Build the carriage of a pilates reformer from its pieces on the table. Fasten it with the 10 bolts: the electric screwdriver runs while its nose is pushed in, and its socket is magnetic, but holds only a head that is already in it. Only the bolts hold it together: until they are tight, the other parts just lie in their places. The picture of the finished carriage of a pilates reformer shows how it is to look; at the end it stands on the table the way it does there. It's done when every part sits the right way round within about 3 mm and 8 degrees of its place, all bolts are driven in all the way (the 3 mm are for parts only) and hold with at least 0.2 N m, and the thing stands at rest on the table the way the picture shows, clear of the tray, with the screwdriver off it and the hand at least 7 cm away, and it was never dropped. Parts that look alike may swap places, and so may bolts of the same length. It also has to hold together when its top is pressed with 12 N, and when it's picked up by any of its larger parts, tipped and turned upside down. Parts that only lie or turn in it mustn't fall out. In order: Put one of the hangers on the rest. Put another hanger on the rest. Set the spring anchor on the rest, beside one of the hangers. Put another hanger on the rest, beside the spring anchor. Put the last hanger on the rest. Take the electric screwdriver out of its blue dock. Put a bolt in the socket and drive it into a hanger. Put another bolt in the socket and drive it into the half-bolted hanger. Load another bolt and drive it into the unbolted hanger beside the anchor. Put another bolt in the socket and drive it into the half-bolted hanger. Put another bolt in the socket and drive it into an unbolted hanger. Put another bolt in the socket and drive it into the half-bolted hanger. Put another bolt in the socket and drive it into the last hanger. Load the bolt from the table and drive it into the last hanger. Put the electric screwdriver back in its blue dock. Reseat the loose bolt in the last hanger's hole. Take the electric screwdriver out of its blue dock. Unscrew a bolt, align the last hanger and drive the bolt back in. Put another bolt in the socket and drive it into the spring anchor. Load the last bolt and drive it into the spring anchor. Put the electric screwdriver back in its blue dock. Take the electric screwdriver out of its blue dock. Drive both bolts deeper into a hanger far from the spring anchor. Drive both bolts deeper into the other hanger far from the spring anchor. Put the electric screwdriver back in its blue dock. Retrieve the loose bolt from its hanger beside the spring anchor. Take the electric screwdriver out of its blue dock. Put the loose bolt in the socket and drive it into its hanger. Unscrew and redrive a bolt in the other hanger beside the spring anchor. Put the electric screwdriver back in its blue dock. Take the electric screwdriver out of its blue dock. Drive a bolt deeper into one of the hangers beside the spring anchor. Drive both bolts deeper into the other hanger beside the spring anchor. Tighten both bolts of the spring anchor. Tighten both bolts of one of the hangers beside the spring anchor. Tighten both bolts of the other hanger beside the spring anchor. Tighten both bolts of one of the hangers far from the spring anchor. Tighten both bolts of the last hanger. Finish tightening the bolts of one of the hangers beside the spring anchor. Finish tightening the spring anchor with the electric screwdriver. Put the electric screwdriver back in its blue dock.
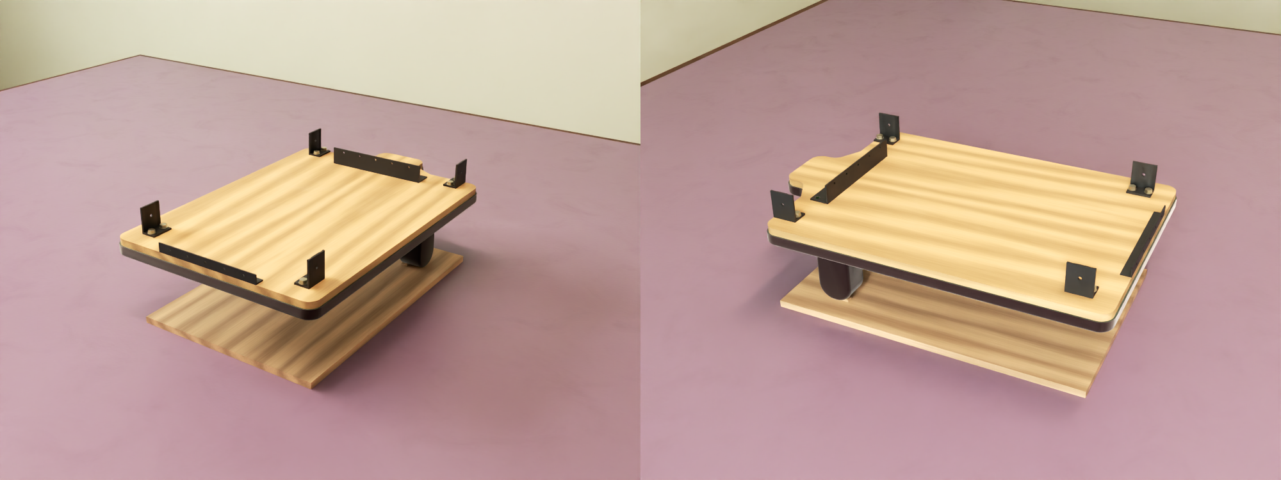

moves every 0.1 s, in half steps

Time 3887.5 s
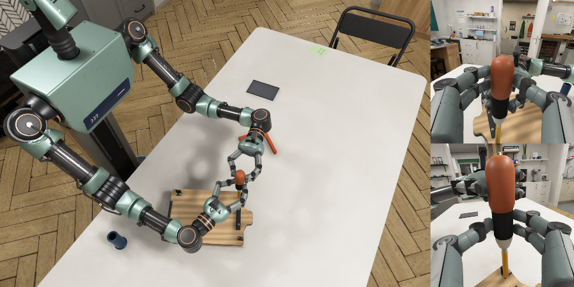C556 R510719355566496575575501434023t500481643i512521645m488521644e402718351 L512706358464500407407498536027t500522644i512478646m488478646e464715452

hold
Ri500476491m500478492 L497498502
hold
hold
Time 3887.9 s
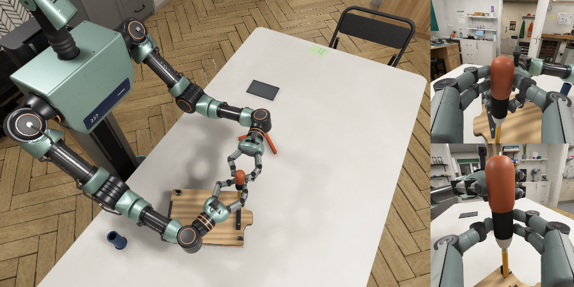C556 R510719355566497575575501434023t500481643i512520645m488521645e402718350 L512706358464500407407498536027t500522644i512478646m488477646e464715452

hold
hold
hold
hold
